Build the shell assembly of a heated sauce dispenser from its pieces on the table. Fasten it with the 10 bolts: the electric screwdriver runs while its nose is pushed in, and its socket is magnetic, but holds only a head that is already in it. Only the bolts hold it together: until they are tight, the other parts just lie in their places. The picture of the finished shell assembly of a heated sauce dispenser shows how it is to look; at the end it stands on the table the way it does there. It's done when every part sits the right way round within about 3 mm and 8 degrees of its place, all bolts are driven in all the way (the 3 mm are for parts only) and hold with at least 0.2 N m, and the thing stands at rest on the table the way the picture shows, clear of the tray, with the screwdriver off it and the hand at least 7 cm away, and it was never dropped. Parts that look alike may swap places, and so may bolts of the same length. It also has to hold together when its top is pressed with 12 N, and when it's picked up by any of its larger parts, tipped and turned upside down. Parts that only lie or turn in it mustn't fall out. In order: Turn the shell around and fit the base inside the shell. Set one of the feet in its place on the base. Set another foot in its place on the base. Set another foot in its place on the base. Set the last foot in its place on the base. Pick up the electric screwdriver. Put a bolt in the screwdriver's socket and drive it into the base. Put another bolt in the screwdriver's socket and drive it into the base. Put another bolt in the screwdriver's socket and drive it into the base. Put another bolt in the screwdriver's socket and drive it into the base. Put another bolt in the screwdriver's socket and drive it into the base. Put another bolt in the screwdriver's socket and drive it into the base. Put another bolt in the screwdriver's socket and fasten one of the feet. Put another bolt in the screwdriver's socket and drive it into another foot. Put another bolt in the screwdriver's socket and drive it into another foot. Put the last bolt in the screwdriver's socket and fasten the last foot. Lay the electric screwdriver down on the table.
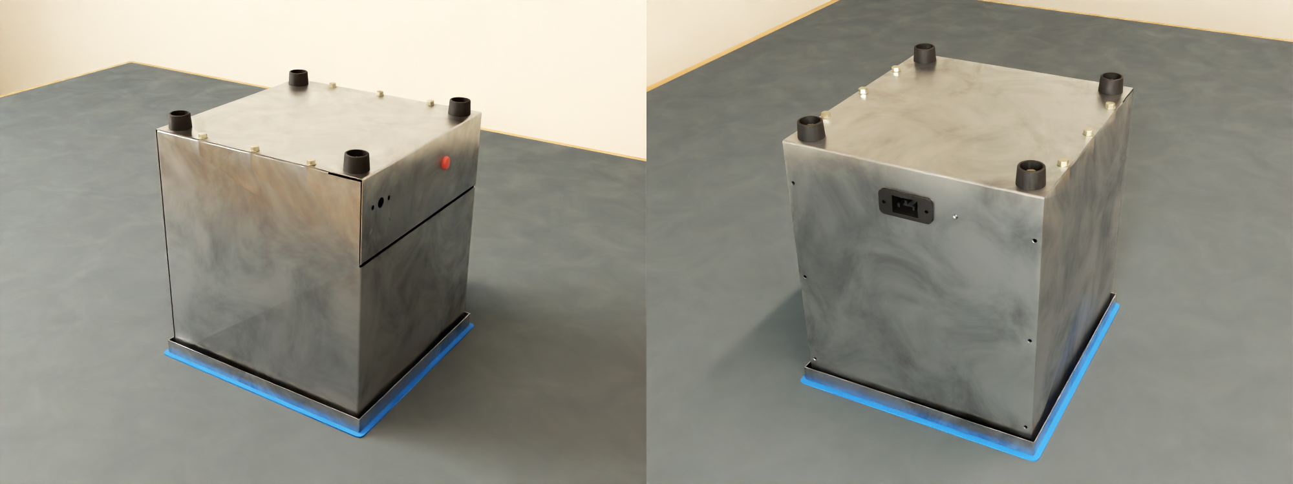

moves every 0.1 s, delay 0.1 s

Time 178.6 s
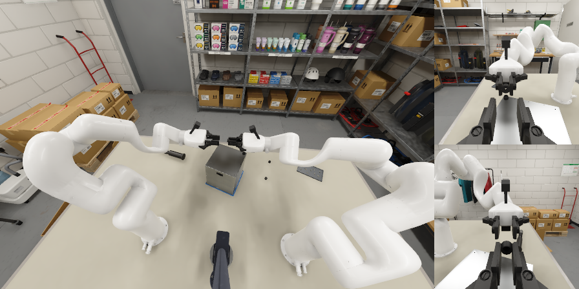C547 R516631380401500511511501599015e642592305 L498631382599500490490500401030e386573315

R500495499501500498500 L495500501500500502500
R500491497501500496500 L490501501500500504500
R500490495501500492500 L485502501499500508500
R500489493501499488500 L481503501499499512500
R500491489502499484500 L479503501499498515500
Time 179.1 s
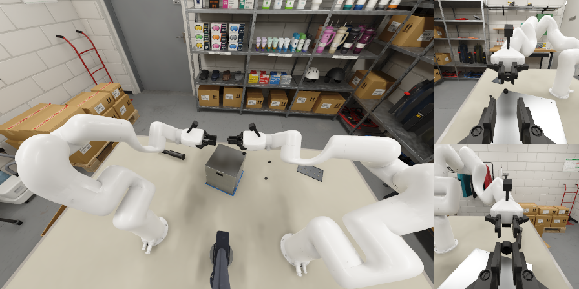C547 R516627379401508511511498599015e640587301 L493631382599508490491499400030e387571311

R501495487502499482500 L479505501499498518500
R501501485502499481500 L480505500498498519500
R501503486502498481500 L481505500498498520500
R500506485502498481500 L480505501499497519500e508495476
R501506485501498481500 L481505500499497519500
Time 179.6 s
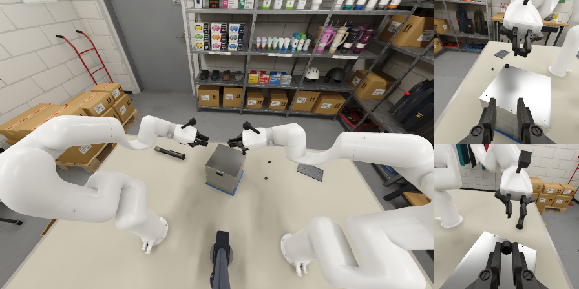C547 R516627371410542509506491599015e625570283 L482634383590542495497493400030e392566294

R501506484501498481500 L479506501499497520500
R502505485501497481500 L480506501499497520500
R502506484501497480500 L480505502499496520500
R502505485501497481500 L480505501500496519500e511497486
R501506484501496481500 L479505500500496519500
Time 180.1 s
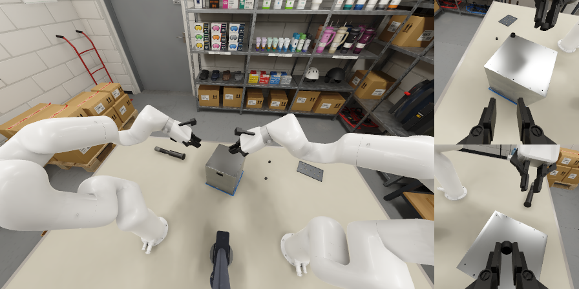C547 R517630364427568508499488599015e617566273 L472637383573568499506492401030e395565287

R502504485501496481500 L479505499500496520500
R502505484501496480500 L479504499500495520500
R503505485500496480500 L479504499500495520500
R502504485500496481500 L479505498500495519500
R502504484499496481500 L479504498500496518500e502500495
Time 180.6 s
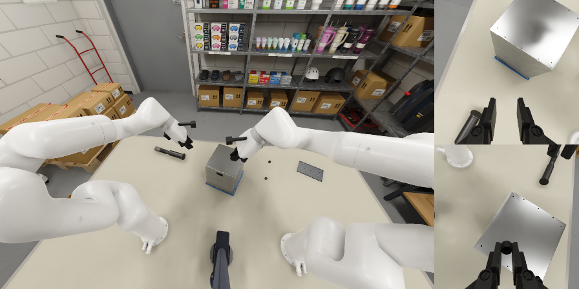C547 R519632356453588505488489599015e610564268 L461639382545589504517496401030e400565281

R502505484499496480500 L479505497500497515500e496502497
R503506485499496480500 L481504497500497512500
R502508486499496481500 L485503497500498507500
R502510488498496483500 L491502498500500504500
R501511490498496485500 L495501500500500502500
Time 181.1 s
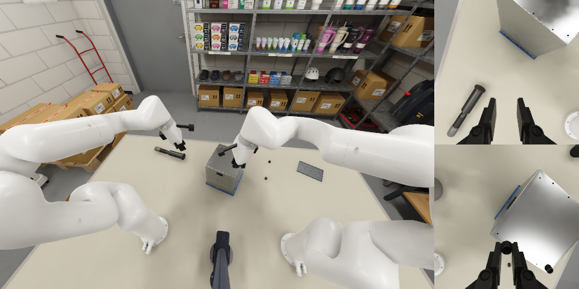C547 R520636348485599502479495598015e603562269 L451641381526596506522500403030e399565278

R501513492499497488500
R500512495500498493500
R500509497500499496500
hold
hold
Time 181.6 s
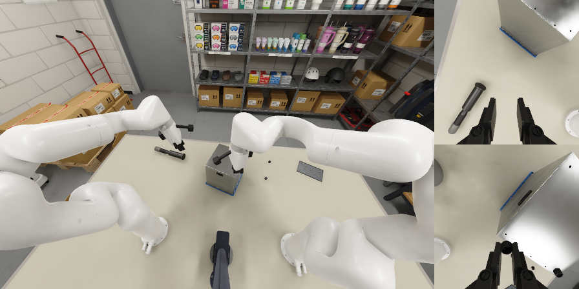C547 R521641345501600500475500597015e597560273 L451641381525597506522500402030e400565278

hold
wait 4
R500502500
R500504500
R500508500
R500511500
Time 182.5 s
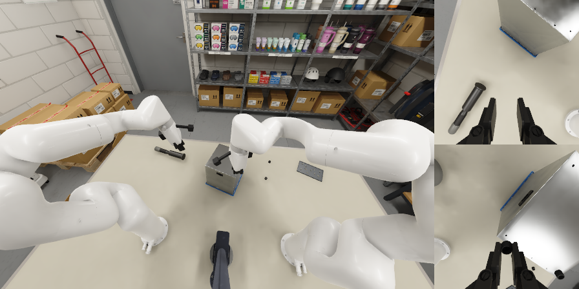C547 R521642345500600500475500597015e596560273 L451641381525597506522500402030e400565278

R500513500
R500512500
R500509500
R500506500
R499503500
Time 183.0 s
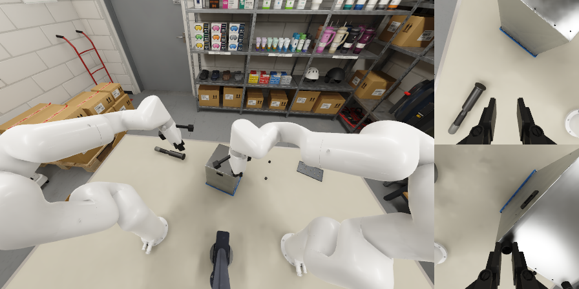C547 R521648345501600500475500597015e595560274 L451641381525597506522500402030e400565278

R499502500500500500515
hold
R500500500
hold
hold
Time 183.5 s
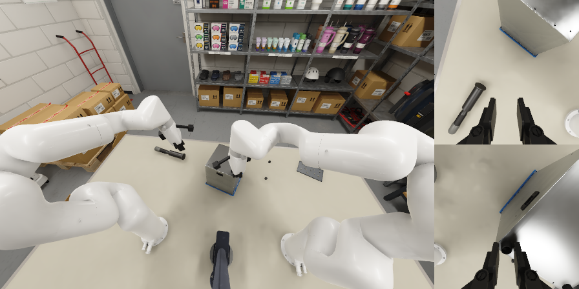C547 R520649345500600500475500597026e595560274 L451641381525597506522500402030e400565278

hold
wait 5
R500496500
R500492500
R500487500
R500485500
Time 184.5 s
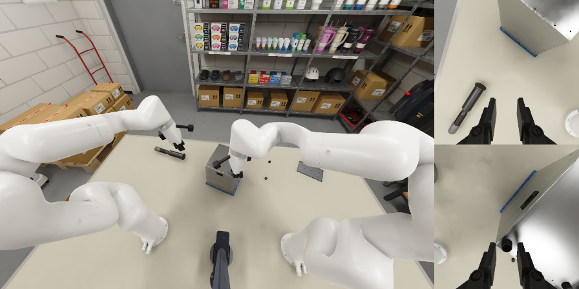C547 R520647345500600500475500597030e596560273 L451641381525597506522500402030e400565278

R500485500
R500488500
R500493500
hold
hold
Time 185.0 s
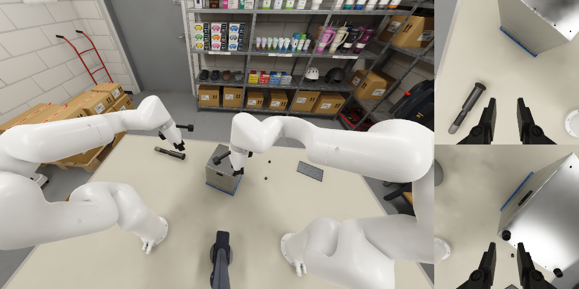C547 R520641345500600500475500597030e597560272 L451641381525597506522500402030e400565278

R500500500
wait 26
R501499501
R504496502
R509495506500501501500
R516496511500503501500
R524500515500506500500
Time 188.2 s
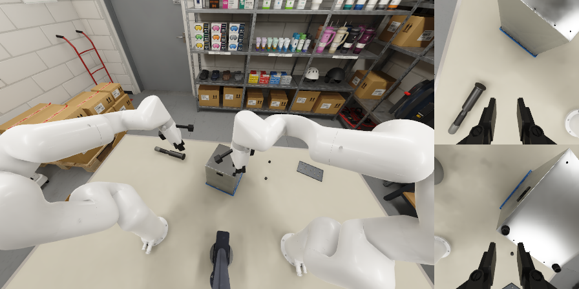C547 R523639347500600500476500597030e597560272 L451641381525597506522500402030e400565278

R532503519500508500500
R539505522500509500500
R543506521499510500500
R545505520500511500500
R546504518500512500500e508502495
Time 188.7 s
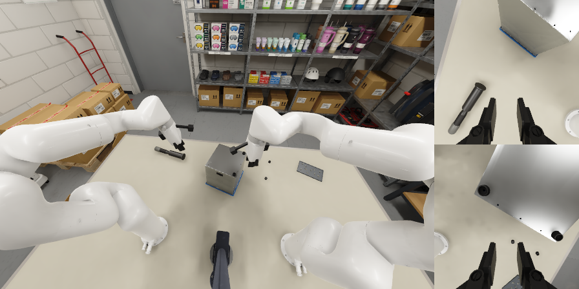C547 R542641357500600500491500600030e600561270 L451641381525597506522500402030e400565278

R543507515500512499500
R541514513500512499500
R538523510500512500500
R533531506500511500500
R528538504500512500500
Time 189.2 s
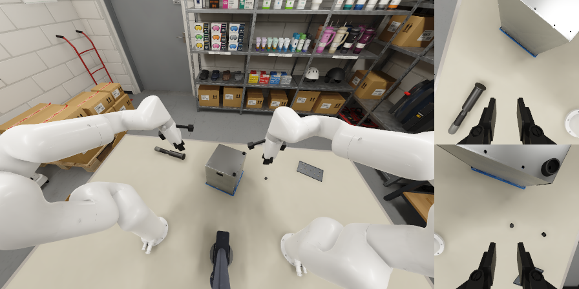C547 R563649364499600499512501599030e602562268 L451641381525597506522500402030e400565278

R522543502501511499500
R520546502501511499500
R515547501501510500500
R512545501501510500500
R509541500501507500500
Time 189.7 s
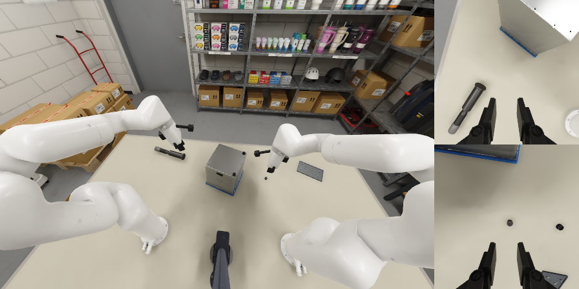C547 R574671365500600499532501595030e597560274 L451641381525597506522500402030e400565278

R506535501501505500500
R503524501
R500515501
R500507501
hold
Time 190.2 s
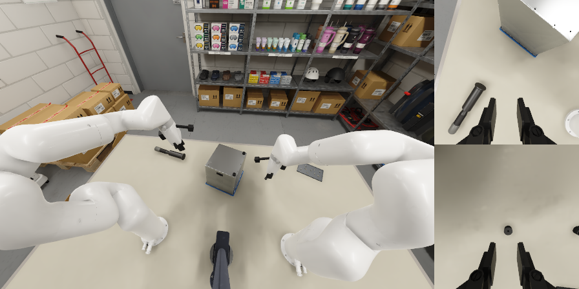C547 R576685366500600500538500593030e590560284 L451641381525597506522500402030e400565278

hold
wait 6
R500502500
R500506500
R500511501
R500515502
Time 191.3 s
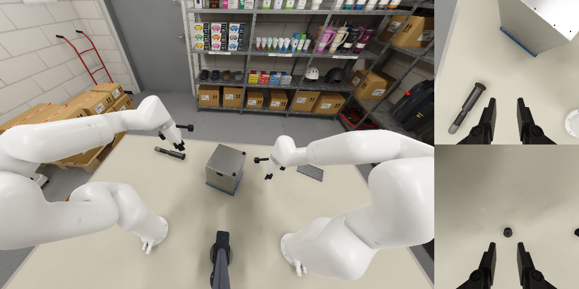C547 R576688366500600500537500593030e588560287 L451641381525597506522500402030e400565278

R499516502
R499517501
R499514501
R500512500
R500507500
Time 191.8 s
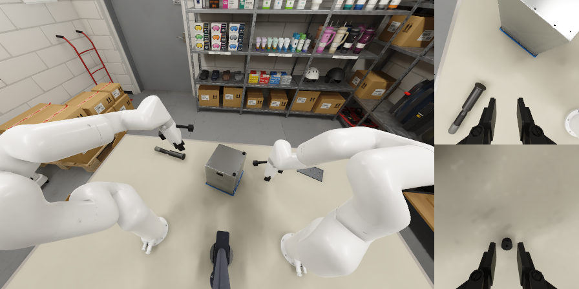C547 R575695367500600500537500593030e583561293 L451641381525597506522500402030e400565278

R500504500
hold
hold
R500500500500500500479
hold
hold
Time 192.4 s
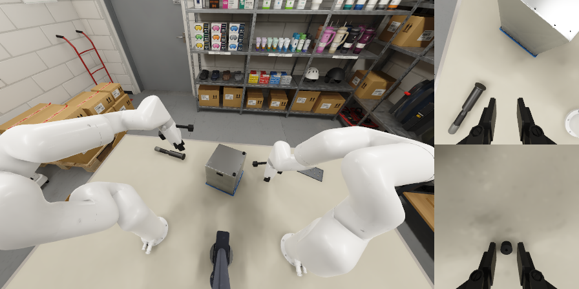C547 R575696367500600500537500593030e582562295 L451641381525597506522500402030e400565278

hold
hold
hold
hold
hold
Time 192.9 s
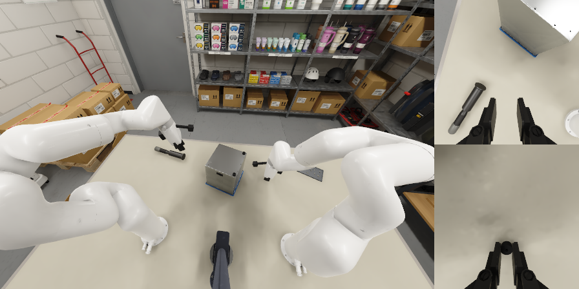C547 R575696367500600500537500593016e582562295 L451641381525597506522500402030e400565278

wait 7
R500497500
R500494500
R500488500
R500483500
R500480501
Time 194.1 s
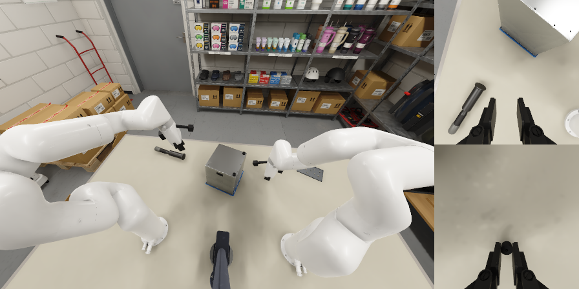C547 R575693367500600500537500593015e584561292 L451641381525597506522500402030e400565278

R501481500
R501485500
R500489500
R499495500
hold
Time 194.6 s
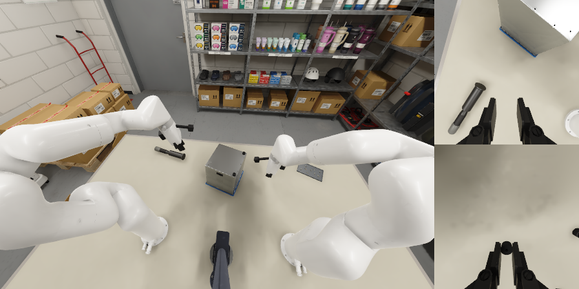C547 R576685366500600500537500593015e589560285 L451641381525597506522500402030e400565278

R500499500
hold
hold
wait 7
L500499500500500500496
R499496501500500501500 L501496500500501498500
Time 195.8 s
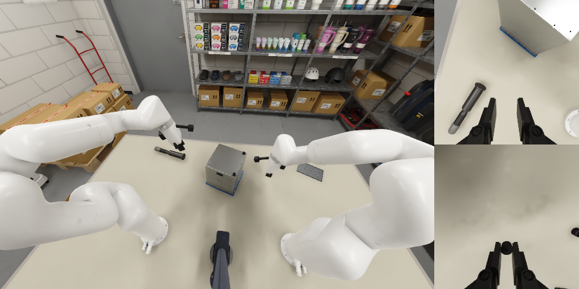C547 R575685367500600500537500593015e589560285 L451641381525597506522500402030e400565278

R498490501500500503500 L503491501500501495500
R495483503501499507500 L506487501500502491500
R493480503501498510500 L510485501499504488500
R489476504502498514500e518501484 L514486502499504484500
R486475505502497517500 L519489503499505481500
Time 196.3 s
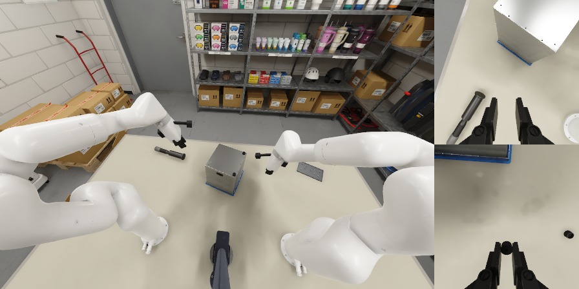C547 R572676368486599502535503594015e595560279 L455635382541591504517496402026e395567279

R483476506502497519500 L522494502500505480500
R481478506503497519500 L524496502500505479500
R481479507503497519500 L524498501500505480500e486505513
R481480506503497519500 L523499502500504480500
R481479507504497519500 L524498502501504479500
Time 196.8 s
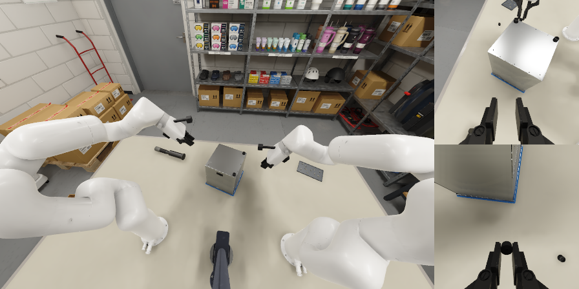C547 R564666371458590504528509595015e600561276 L466633383568574499507492401026e389569284

R481480506504497519500 L523499501501504480500e483508518
R482480506504497519500 L524499499501504480500
R482480505504498519500 L524499499501504480500
R481479504504498519500e513503503 L523498500501503479500e479515525
R481479504505498519500 L524498500501503479500
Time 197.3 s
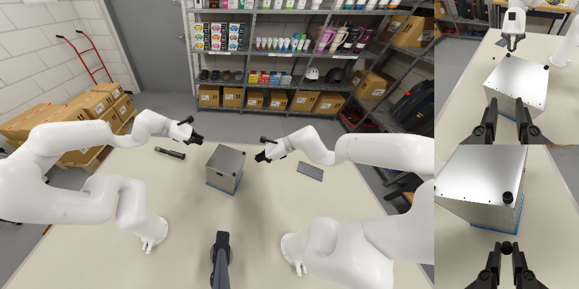C547 R554656374430571507521510597015e605562276 L478632383589546494497493400026e380573294

R482479505505498519500 L524498499502502479500
R482479504505498518500 L523498499502502480500
R482478504505498519500 L525498498501502481500
R483478503505499519500 L526498498501502483500
R483479503505499519500 L526499497501501487500e491525532
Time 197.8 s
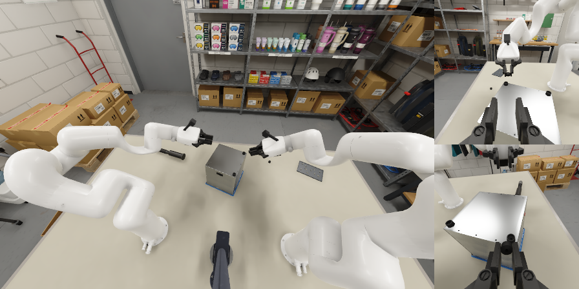C547 R544644376411544509514507599015e610563279 L491631383599512490490498401026e369586311

R481479504505499519500 L526499498501500491500
R480480505505499519500 L522499497501500495500
R479482505505499518500e509505518 L515500498
R475485505505500516500 L508500499
R471488505504500513500
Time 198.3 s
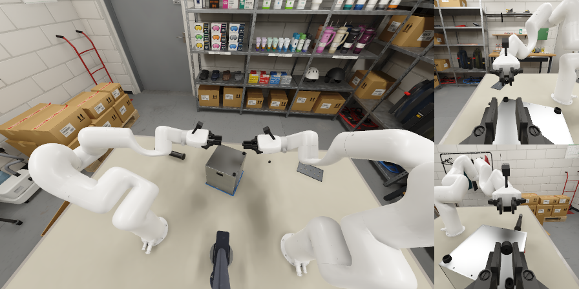C547 R534634378401511510510502599015e613565286 L501631382599500489489501401026e367595324

R468491504502500509500
R470495504501501505500 L500500500
R476497502
R484499502
R491500502
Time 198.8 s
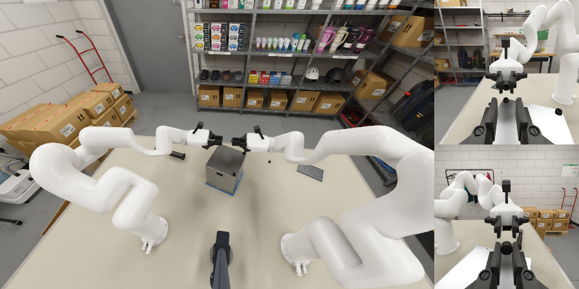C547 R520631380401499511511501599015e616568295 L502631382599501489489501401026e367595324

hold
hold
hold
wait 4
L501500500
L504500500
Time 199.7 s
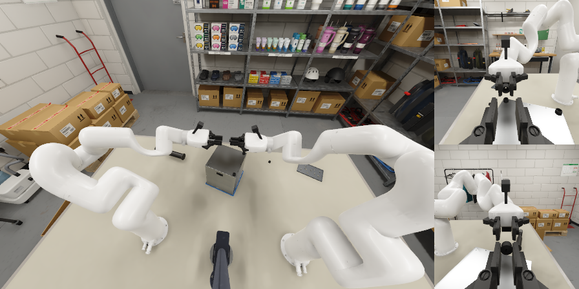C547 R519631380401500511511501599015e615568296 L502631382599501489489501401026e367595324

L508500499
L513500499
L516500499
L517500499
L515500500
